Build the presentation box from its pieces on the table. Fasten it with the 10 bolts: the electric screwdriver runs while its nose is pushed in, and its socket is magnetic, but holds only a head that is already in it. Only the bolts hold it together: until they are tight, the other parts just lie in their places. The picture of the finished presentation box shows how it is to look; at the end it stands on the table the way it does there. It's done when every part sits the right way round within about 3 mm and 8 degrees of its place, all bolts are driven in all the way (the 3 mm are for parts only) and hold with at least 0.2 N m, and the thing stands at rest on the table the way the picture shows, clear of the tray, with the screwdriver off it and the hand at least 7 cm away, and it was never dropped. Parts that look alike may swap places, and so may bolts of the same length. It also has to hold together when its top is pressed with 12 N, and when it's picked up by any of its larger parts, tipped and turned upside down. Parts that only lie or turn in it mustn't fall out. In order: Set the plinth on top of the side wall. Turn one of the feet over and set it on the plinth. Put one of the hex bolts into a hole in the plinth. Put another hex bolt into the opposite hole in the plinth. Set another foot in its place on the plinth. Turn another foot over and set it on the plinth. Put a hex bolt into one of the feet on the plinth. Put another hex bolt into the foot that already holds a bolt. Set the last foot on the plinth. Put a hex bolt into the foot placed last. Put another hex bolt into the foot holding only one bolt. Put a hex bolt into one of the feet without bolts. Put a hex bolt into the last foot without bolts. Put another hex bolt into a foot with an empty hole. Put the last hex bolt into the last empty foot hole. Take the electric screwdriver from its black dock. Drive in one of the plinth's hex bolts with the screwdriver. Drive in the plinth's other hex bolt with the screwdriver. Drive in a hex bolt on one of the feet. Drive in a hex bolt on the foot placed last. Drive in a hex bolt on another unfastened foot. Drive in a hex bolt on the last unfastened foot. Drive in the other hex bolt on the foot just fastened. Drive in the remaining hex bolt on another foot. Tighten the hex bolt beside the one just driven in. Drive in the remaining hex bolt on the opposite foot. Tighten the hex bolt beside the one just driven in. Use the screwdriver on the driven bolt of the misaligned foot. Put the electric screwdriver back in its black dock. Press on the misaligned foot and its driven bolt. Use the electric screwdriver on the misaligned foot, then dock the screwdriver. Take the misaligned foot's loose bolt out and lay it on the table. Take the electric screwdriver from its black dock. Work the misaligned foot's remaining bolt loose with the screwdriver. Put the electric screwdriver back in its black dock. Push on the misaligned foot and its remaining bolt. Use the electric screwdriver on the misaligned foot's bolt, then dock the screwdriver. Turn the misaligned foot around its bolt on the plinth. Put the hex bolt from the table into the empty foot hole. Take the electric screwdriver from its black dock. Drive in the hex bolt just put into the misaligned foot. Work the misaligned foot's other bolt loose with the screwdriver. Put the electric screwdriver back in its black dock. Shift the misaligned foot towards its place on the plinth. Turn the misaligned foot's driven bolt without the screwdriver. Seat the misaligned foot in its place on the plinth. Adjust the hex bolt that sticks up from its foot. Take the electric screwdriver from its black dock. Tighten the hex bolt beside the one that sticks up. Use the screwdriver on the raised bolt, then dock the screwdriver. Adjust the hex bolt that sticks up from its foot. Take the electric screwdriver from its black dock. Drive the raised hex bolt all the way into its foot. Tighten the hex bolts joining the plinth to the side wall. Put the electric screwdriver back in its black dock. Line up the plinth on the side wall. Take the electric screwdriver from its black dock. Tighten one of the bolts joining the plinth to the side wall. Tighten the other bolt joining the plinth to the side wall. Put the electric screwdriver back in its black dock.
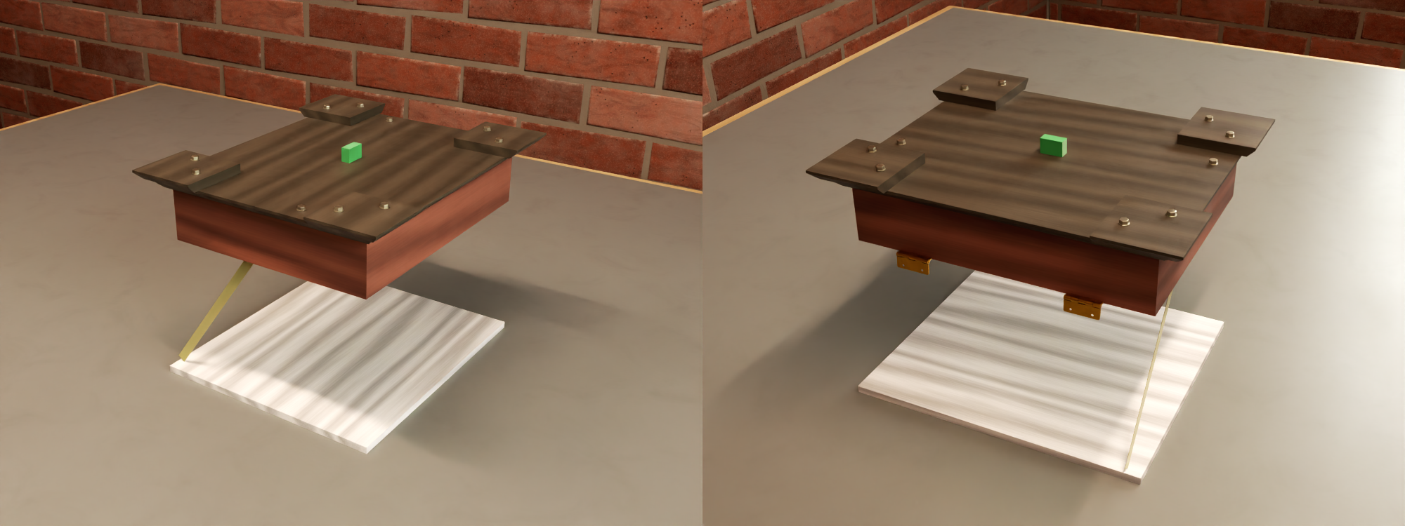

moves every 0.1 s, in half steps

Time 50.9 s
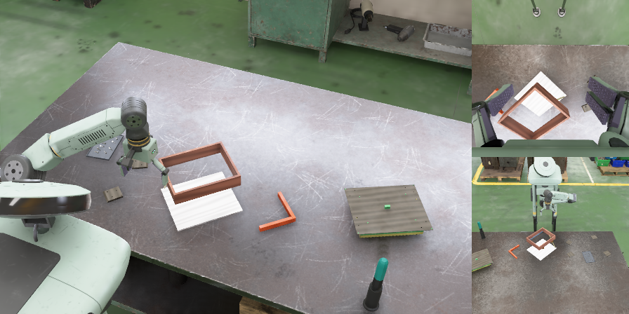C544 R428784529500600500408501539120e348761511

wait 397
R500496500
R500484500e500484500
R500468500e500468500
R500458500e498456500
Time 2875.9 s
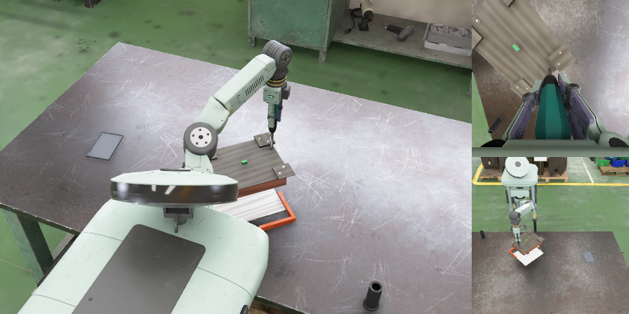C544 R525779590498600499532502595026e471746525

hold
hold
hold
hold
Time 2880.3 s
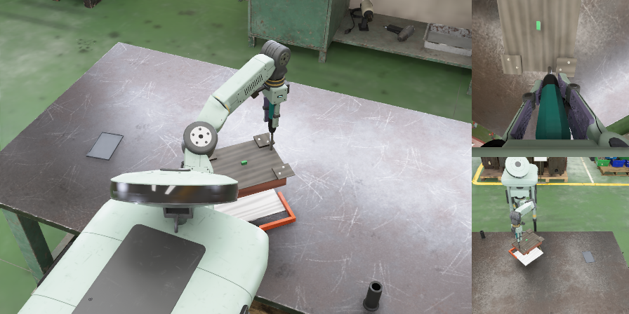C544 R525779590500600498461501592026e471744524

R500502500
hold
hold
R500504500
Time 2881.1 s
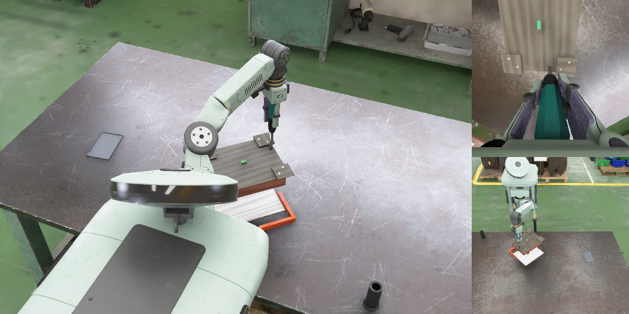C544 R525779590500600498461502592027e471744524

hold
hold
R500502500
hold
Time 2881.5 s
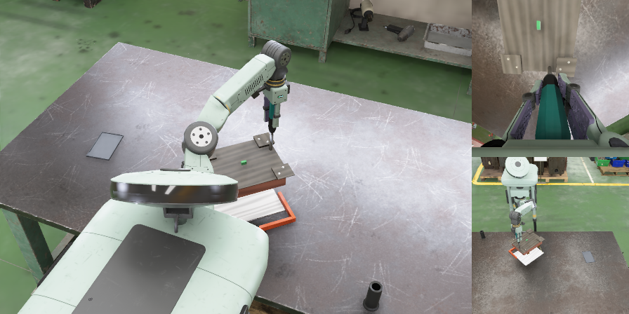C544 R525779590500600498461501592026e471744523

hold
hold
hold
hold
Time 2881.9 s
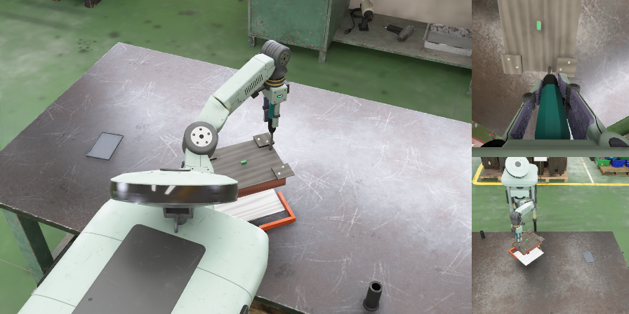C544 R525779590500600498461502592027e471744524

hold
hold
hold
hold
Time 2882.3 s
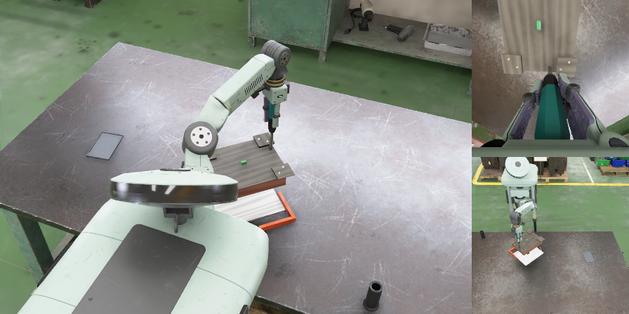C544 R525779590500600498461502592026e471744524

hold
hold
hold
hold
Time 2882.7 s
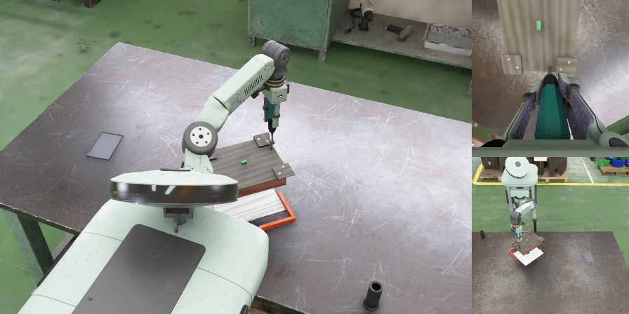C544 R525779590500600498461502592027e471744524

hold
hold
hold
hold
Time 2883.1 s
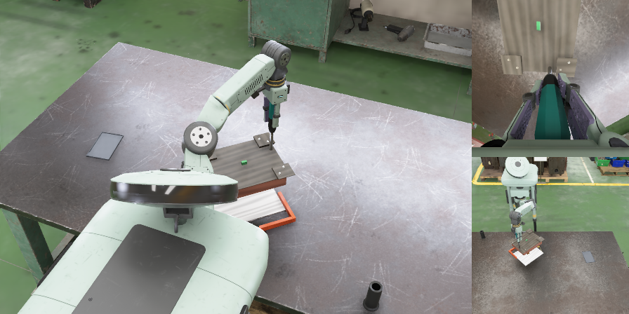C544 R525779590500600498461502592026e471744523

hold
hold
hold
hold
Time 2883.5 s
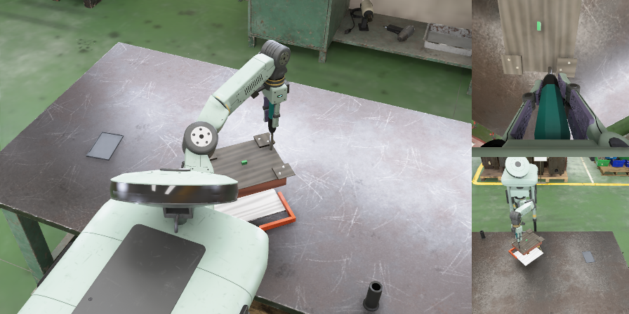C544 R525779590500600498461502592027e471744524

hold
hold
hold
hold
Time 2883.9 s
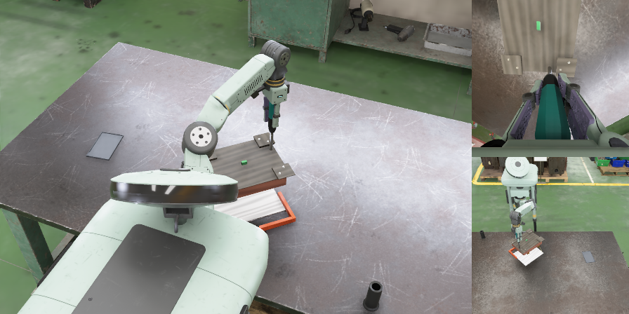C544 R525779590500600498461502592026e471744524

hold
hold
hold
hold
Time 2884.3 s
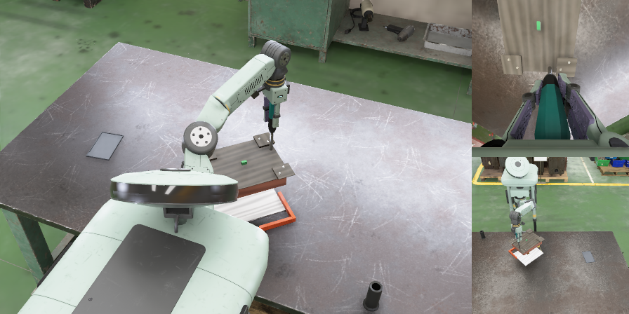C544 R525779590500600498461502592027e471744524

hold
hold
hold
hold
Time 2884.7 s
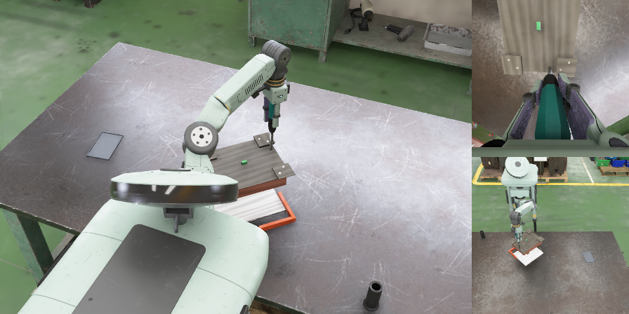C544 R525779590500600498461502592027e471744524

hold
hold
hold
hold
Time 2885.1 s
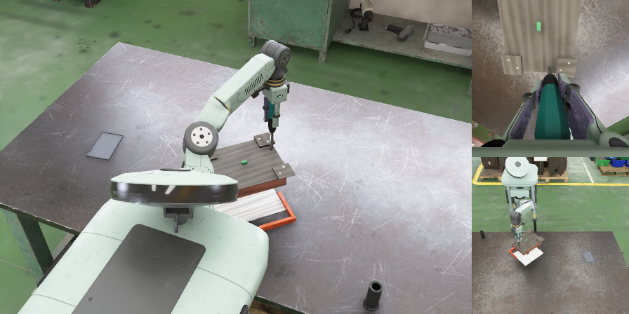C544 R525779590500600498461502592026e471744524

hold
hold
hold
R500496500
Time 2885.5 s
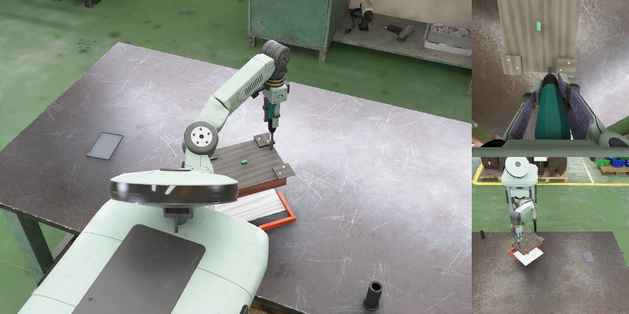C544 R525779590500600498461502592027e471744524

R500490500
R502480500
R506474499502500500500
R510476500504500499500
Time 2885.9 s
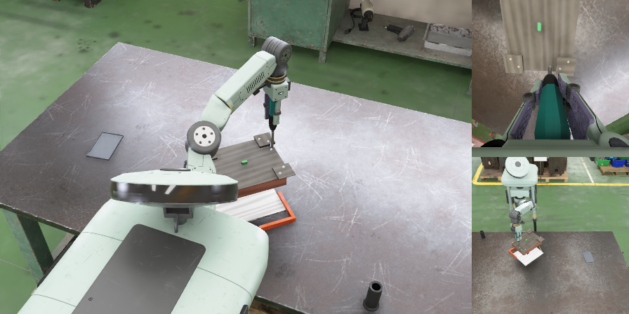C544 R526775590500600498461501592027e473743523

R511486502504500499500
hold
hold
hold
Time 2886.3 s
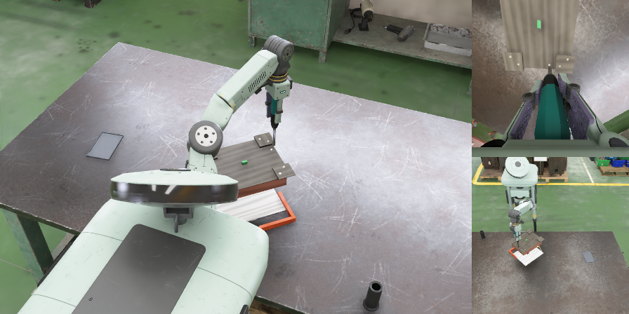C544 R527774590500600500461500592027e474743523

hold
hold
hold
hold
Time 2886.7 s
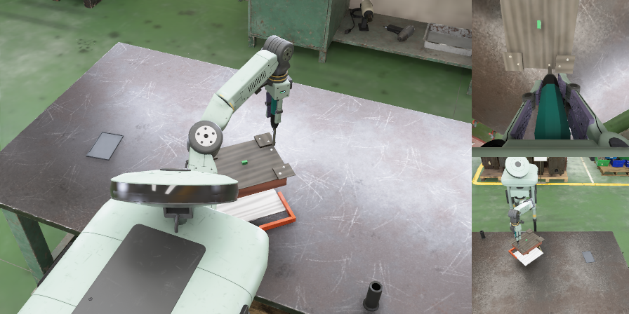C544 R527774590500600500461500592027e474743523

hold
hold
hold
hold
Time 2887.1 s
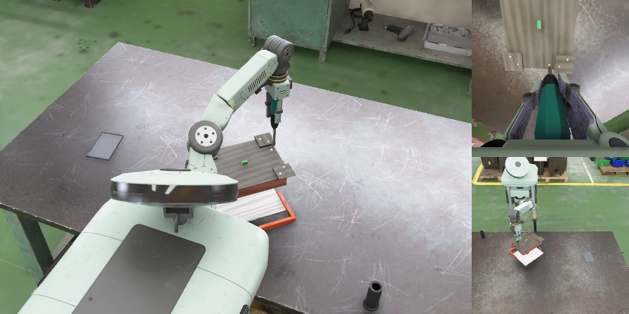C544 R527774590500600500461500592027e474743523

hold
hold
hold
hold
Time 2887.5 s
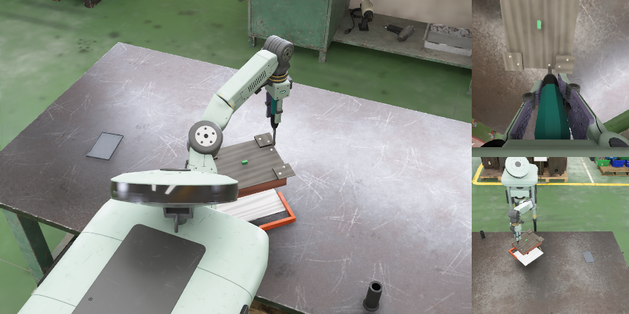C544 R527774590500600500461500592027e474743523

hold
hold
hold
hold
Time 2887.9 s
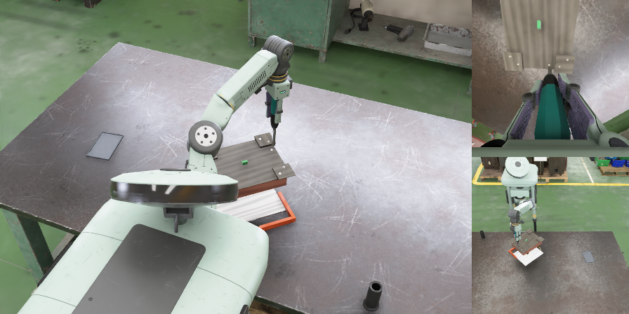C544 R527774590500600500461500592027e474743523

hold
hold
hold
hold
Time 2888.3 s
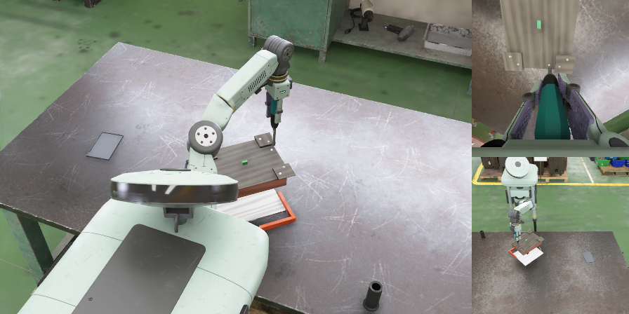C544 R527774590500600500461500592027e474743523

hold
hold
hold
hold
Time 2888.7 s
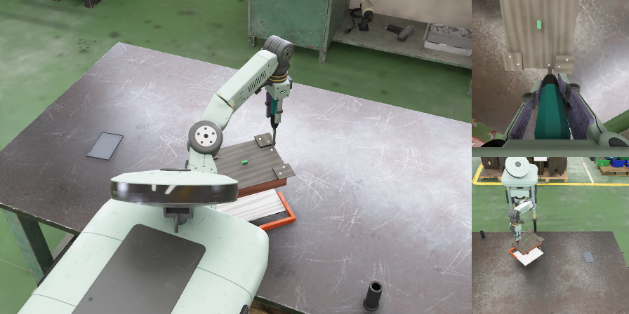C544 R527774590500600500461500592027e474743523

hold
hold
hold
hold
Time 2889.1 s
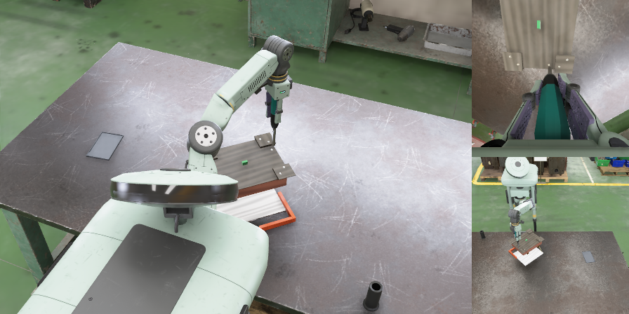C544 R527774590500600500461500592027e474743523

hold
hold
hold
hold
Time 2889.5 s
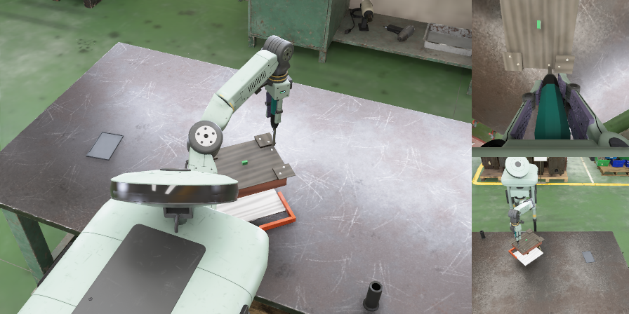C544 R527774590500600500461500592027e474743523

hold
hold
hold
hold
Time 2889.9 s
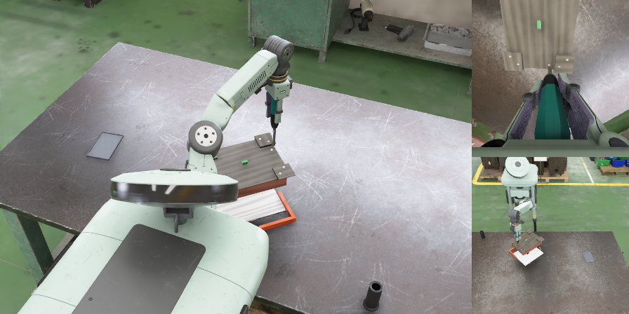C544 R527774590500600500461500592027e474743523

hold
hold
hold
hold
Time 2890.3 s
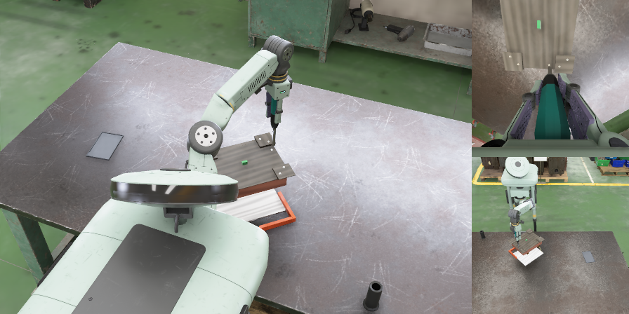C544 R527774590500600500461500592027e474743523

hold
hold
hold
hold
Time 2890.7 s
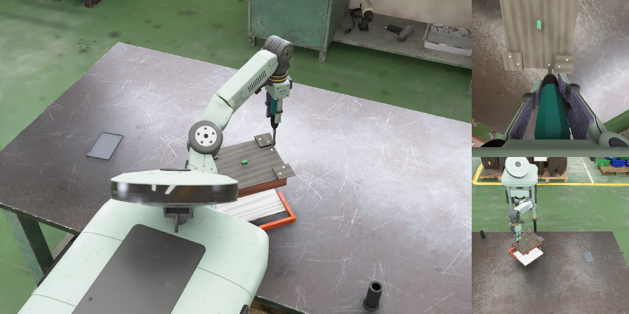C544 R527774590500600500461500592027e474743523

hold
hold
hold
hold
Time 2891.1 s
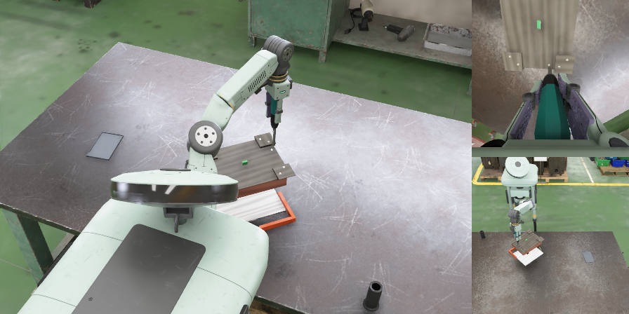C544 R527774590500600500461500592027e474743523

hold
hold
hold
hold
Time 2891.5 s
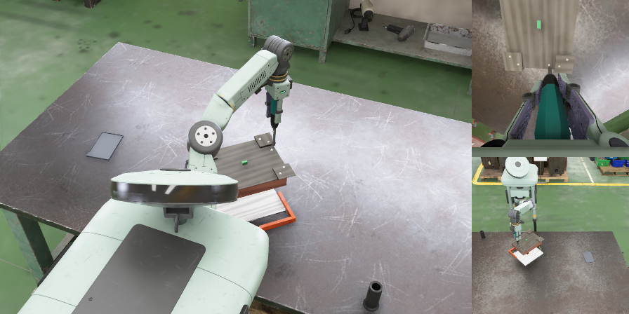C544 R527774590500600500461500592027e474743523

hold
hold
hold
hold
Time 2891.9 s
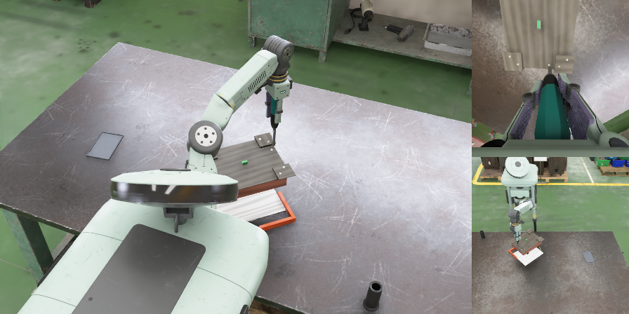C544 R527774590500600500461500592027e474743523

hold
hold
hold
hold
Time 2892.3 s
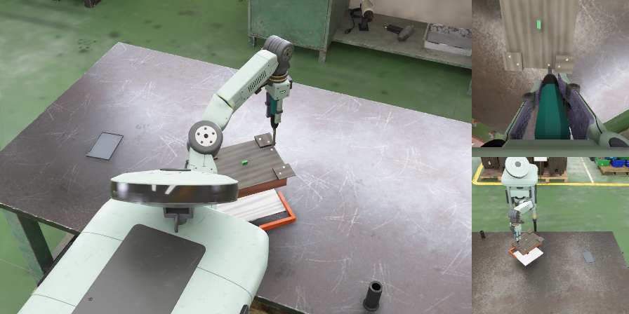C544 R527774590500600500461500592027e474743523

hold
hold
hold
hold
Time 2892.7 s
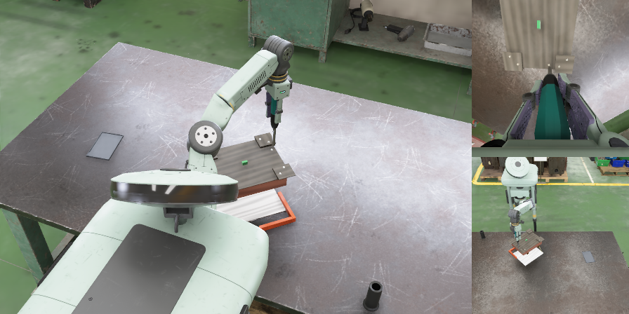C544 R527774590500600500461500592027e474743523

hold
hold
hold
hold
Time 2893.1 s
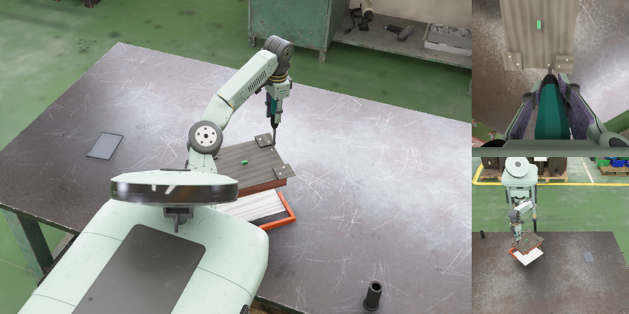C544 R527774590500600500461500592027e474743523

hold
hold
hold
hold
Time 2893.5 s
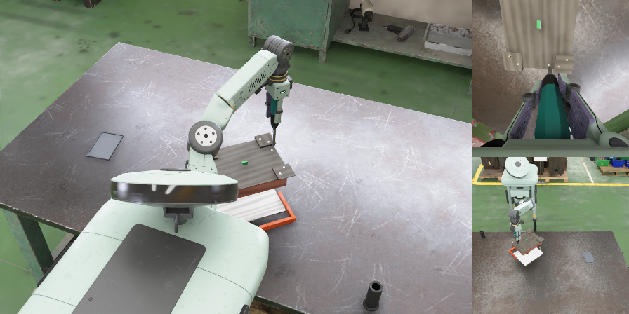C544 R527774590500600500461500592027e474743523

hold
hold
hold
hold
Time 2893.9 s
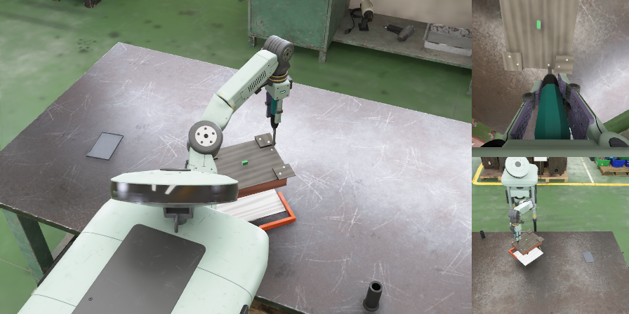C544 R527774590500600500461500592027e474743523

hold
hold
hold
hold
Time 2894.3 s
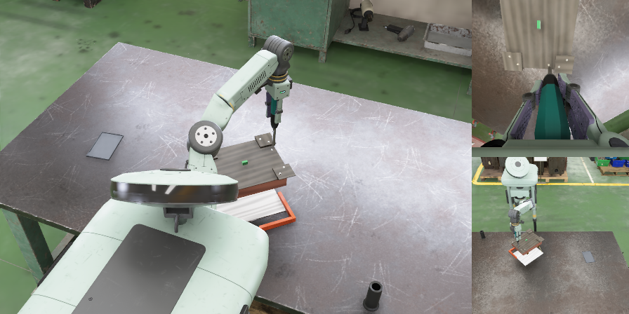C544 R527774590500600500461500592027e474743523

hold
hold
hold
hold
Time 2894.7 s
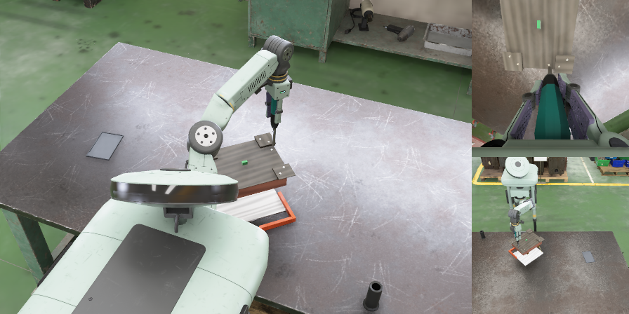C544 R527774590500600500461500592027e474743523

hold
hold
hold
hold
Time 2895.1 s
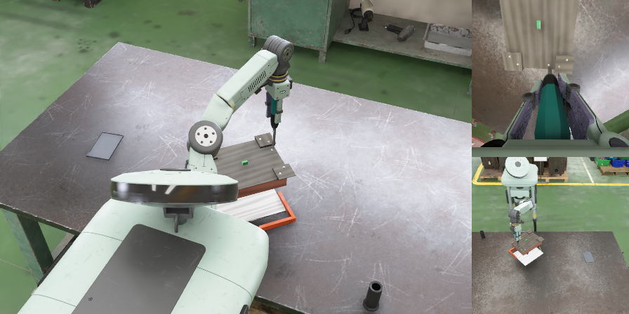C544 R527774590500600500461500592027e474743523

hold
hold
hold
hold
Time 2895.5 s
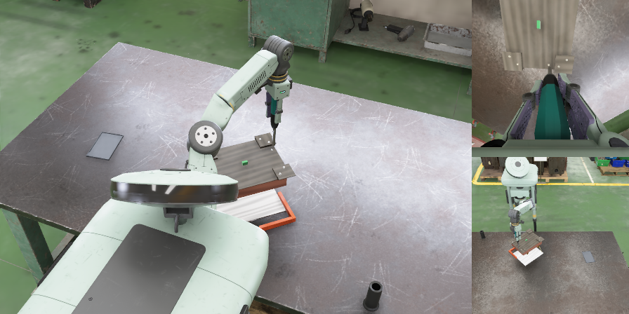C544 R527774590500600500461500592027e474743523

hold
hold
hold
hold
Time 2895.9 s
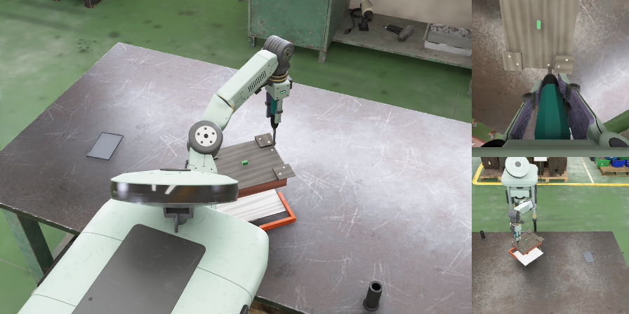C544 R527774590500600500461500592027e474743523

hold
hold
hold
hold
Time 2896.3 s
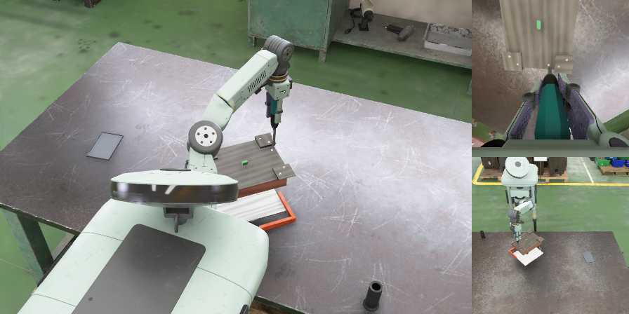C544 R527774590500600500461500592027e474743523

hold
hold
hold
hold
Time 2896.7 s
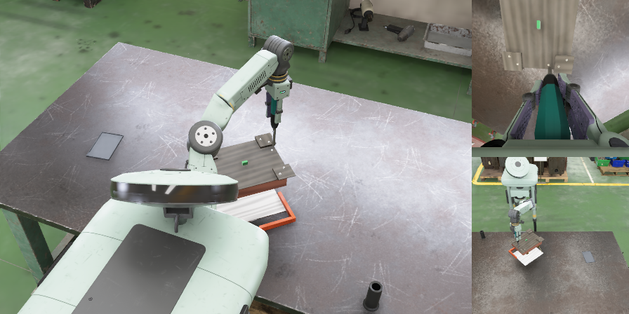C544 R527774590500600500461500592027e474743523

hold
hold
hold
hold
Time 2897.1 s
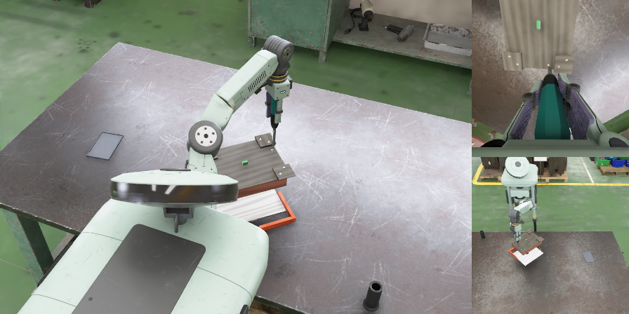C544 R527774590500600500461500592027e474743523

hold
hold
hold
hold
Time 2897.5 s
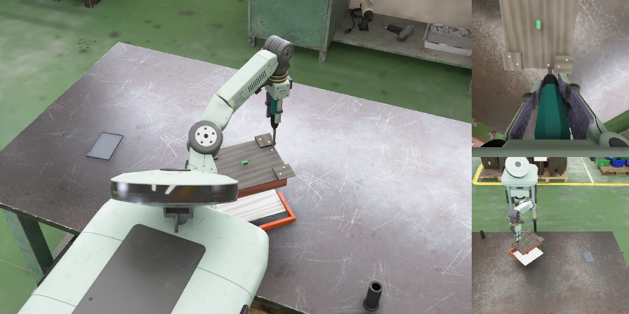C544 R527774590500600500461500592027e474743523

hold
hold
hold
hold
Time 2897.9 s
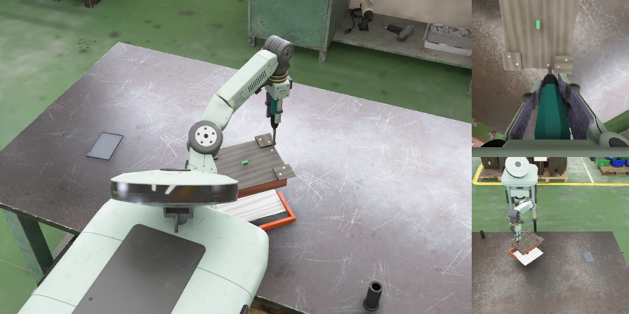C544 R527774590500600500461500592027e474743523

hold
hold
hold
hold
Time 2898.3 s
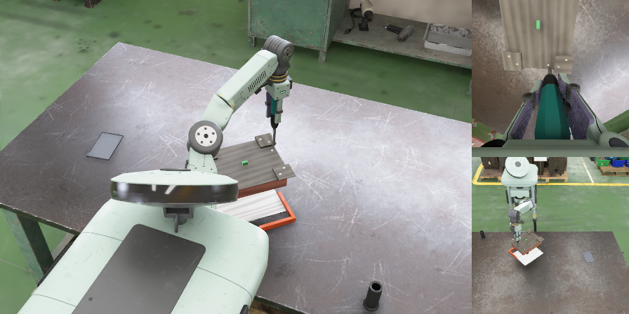C544 R527774590500600500461500592027e474743523

hold
hold
hold
hold
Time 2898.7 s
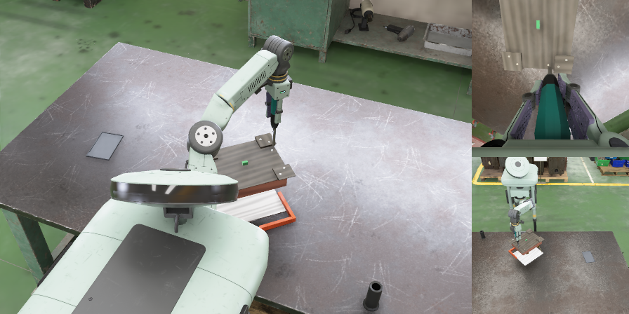C544 R527774590500600500461500592027e474743523

hold
hold
hold
hold
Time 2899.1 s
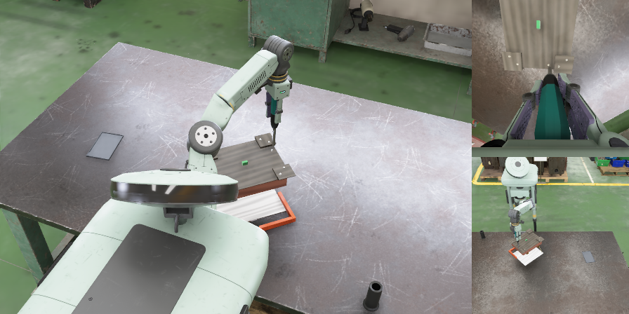C544 R527774590500600500461500592027e474743523

hold
hold
hold
hold
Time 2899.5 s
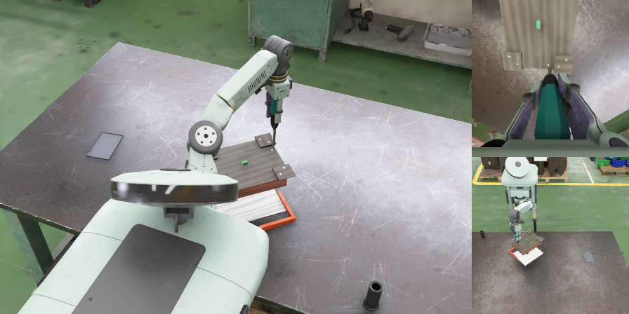C544 R527774590500600500461500592027e474743523

hold
hold
hold
hold
